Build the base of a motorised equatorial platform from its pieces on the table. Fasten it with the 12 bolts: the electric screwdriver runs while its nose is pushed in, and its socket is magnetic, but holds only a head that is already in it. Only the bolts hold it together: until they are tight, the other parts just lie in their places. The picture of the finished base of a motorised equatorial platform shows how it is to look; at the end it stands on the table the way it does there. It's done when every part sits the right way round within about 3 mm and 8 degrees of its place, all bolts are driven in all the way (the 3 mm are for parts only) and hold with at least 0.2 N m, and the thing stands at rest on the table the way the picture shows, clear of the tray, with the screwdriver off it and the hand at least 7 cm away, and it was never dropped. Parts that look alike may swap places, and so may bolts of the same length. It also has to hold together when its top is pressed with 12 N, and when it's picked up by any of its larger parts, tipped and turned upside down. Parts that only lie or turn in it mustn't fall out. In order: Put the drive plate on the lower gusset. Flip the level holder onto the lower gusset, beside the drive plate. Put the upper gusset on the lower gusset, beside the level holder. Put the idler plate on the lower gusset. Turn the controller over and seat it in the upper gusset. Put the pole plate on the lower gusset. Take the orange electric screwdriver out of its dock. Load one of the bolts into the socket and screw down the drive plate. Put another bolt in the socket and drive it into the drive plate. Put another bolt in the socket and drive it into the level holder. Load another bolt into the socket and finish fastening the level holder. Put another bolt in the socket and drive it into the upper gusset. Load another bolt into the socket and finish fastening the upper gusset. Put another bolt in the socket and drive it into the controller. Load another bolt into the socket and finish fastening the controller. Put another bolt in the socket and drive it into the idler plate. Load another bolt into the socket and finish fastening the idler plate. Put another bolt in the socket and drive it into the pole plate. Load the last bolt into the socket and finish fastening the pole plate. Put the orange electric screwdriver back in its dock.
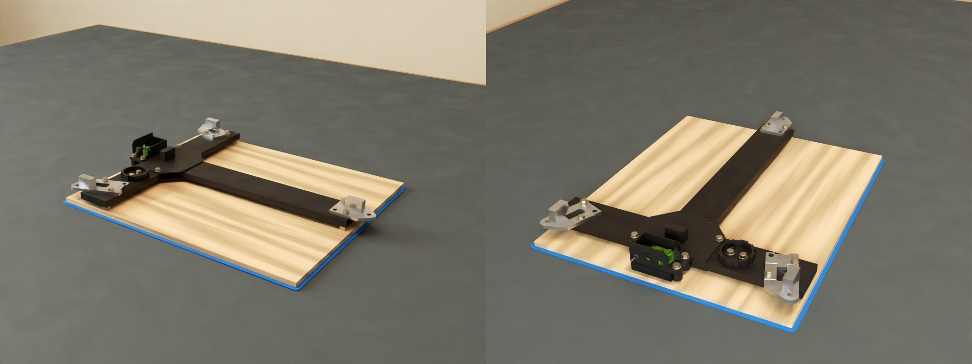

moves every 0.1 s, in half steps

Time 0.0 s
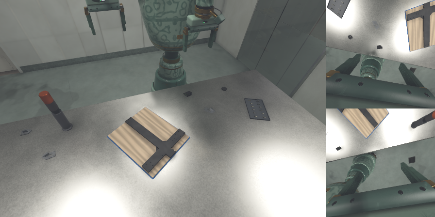C547 R445572423500600499405500468110e395493471 L536588419500600500405500467110e598517455

hold
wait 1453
L499500502501500502500
L495498503501498504500
R501498502 L491498506504494507500e504500501
R501498502 L486498510506492513500e509500504
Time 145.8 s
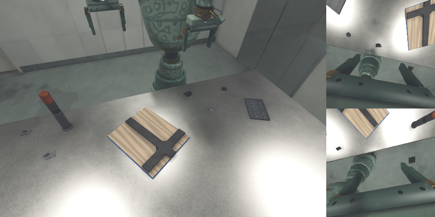C547 R445572423500600500405500468110e396493471 L534588419496600502407497465110e599518455

L481496513507488519500e514502505
Re500502500 L475492515510486522500e516504504
L470492518513482525500e518508504
Re501504504 L465484518515478531500e522506506
L460474515518474535500e525504510
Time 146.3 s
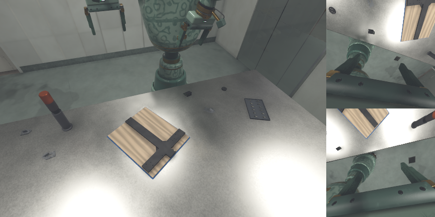C547 R446571423500600499405500468110e396493471 L526585423470595510417480448110e603519456

L457468516521470538500e525506510
L456462514524464541500e530510511
L456450506526460545500e533510514
L460440496529456546500e533512514
L464430489534452549500e535512515
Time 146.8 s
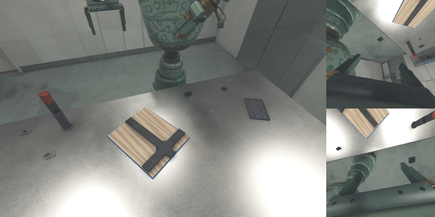C547 R446572423500600500405500468110e395493471 L514572425432572512454470416110e611520460

Re500500500 L470422479539446552500e538516519
L482412463543442553500e537514521
L497412451547440554500e537514523
L513416439552436554500e539520523
L532418425556434555500e540518526
